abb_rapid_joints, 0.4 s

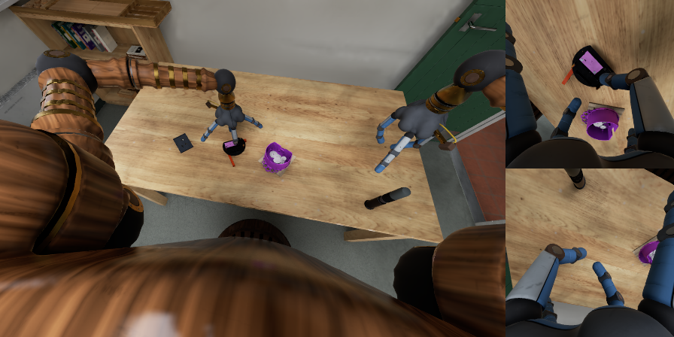R joints 79 89 -90 122 89 -90 -22, 541 -424 297, 0 1 -100, 43 90 1, 24, tips 0 -22 179, 146 0 157, 0 22 179, -146 0 157. L joints 49 86 -109 112 83 -75 -89, 585 204 132, -8 -2 -100, 88 46 -8, 58, tips 0 39 179, 146 0 157, 0 -39 179, -146 0 157. Torso joints 365. Base. Camera 97 10 828, 42 8 -90, 18 -98 0
T_ROB_R: MoveAbsJ [79.4,89.2,-89.5,122.1,89.3,-90.5,-21.7], vmax, fine, tool0;
T_ROB_R: g_MoveTo 24.1;
T_ROB_R: Set_thumb [0.0,-21.8,178.8];
T_ROB_R: Set_index [146.2,-0.1,157.2];
T_ROB_R: Set_middle [-0.2,22.0,179.2];
T_ROB_R: Set_ring [-146.3,-0.1,157.3];
T_ROB_L: MoveAbsJ [49.1,85.9,-109.2,112.1,83.3,-74.6,-88.6], vmax, fine, tool0;
T_ROB_L: g_MoveTo 58.2;
T_ROB_L: Set_thumb [0.0,39.0,178.6];
T_ROB_L: Set_index [146.1,0.2,157.3];
T_ROB_L: Set_middle [0.0,-38.8,179.0];
T_ROB_L: Set_ring [-145.8,0.0,157.2];
Set_torso [365.1];
Set_base [0.0,0.0,0.0];

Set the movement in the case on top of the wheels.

T_ROB_R: MoveAbsJ [79.4,89.2,-89.7,122.1,89.2,-90.5,-21.7], vmax, fine, tool0;
T_ROB_R: g_MoveTo 24.7;
T_ROB_R: Set_thumb [0.0,-21.7,179.1];
T_ROB_R: Set_middle [-0.2,21.8,179.2];
T_ROB_R: Set_ring [-145.4,-0.1,157.3];
T_ROB_L: MoveAbsJ [48.9,83.4,-112.0,110.5,79.8,-72.2,-88.9], vmax, fine, tool0;
T_ROB_L: Set_thumb [0.0,39.2,179.3];
T_ROB_L: Set_middle [0.0,-38.4,179.0];
T_ROB_L: Set_ring [-145.8,0.0,157.1];
Set_torso [366.5];
Set_base [0.0,-0.1,0.0];
